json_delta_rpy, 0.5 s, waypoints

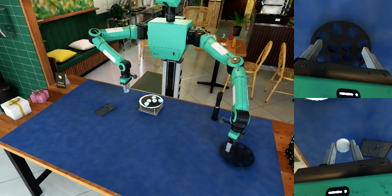R 476 -199 142, 0 -1 -100, 100 1 0, 36. L 672 617 64, 0 0 -100, -95 33 0, 101. Base. Camera 1598 478 915, -76 -34 -55, -40 91 0

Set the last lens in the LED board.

{"right": {"position": {"x": -17.6, "y": 108.2, "z": -13.5}, "rotation": {"roll": 0.5, "pitch": -0.3, "yaw": 0.0}, "grip": 0.23}, "left": {"position": {"x": 0.6, "y": 0.3, "z": 1.0}, "rotation": {"roll": 0.0, "pitch": -0.1, "yaw": 0.0}}, "base": {"forward": 0.0, "left": 0.1, "turn_left": 0.0}}
